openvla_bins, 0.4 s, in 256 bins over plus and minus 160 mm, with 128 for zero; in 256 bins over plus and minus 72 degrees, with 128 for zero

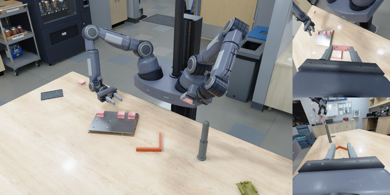R -162 19 1502, 64 40 -65, -77 39 -50, 37. L 200 13 1291, -37 25 89, 88 39 25, 54. Base. Camera 1007, -2 -84 -54

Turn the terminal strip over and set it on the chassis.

133 140 106 173 162 82 80 53 128 132 154 117 119 102 128 128 128
